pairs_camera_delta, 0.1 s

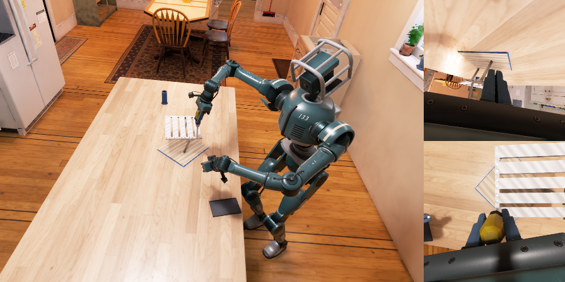R -79 -119 1554, -36 77 53, -33 -63 70, 28. L -31 122 1461, -41 7 91, -88 25 -41, 2. Base. Camera 1180, 9 -76 -64

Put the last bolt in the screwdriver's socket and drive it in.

R: position x=-1 y=+2 z=+3 rotation rx=+0.0 ry=+0.3 rz=-0.2 grip=-13 | L: position x=+0 y=+0 z=+0 rotation rx=+0.1 ry=+0.0 rz=-0.1 grip=-2 | base forward=+0 left=+0 turn_left=+0.0
